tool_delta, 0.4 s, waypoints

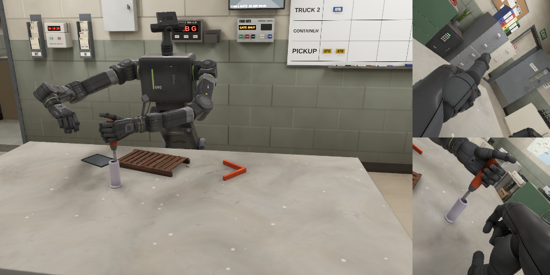R -548 433 1386, 24 96 -17, 72 -29 -63, 18, tips 17 24 106, 17 70 106, 7 43 73, -10 41 65, -21 39 58. L -418 369 1298, -100 -1 10, 10 0 100, 0, tips 67 -94 79, 22 -49 78, 5 -44 75, -12 -44 76, -30 -56 80. Base. Camera 618, 0 31 95, 100 1 0

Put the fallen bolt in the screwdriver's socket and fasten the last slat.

R534495535506506468492t500501501i500499502m499500500r500500500l501500500 L579498500500499500500t499499500i500501496m500500496r500501497l500501499 B500499500
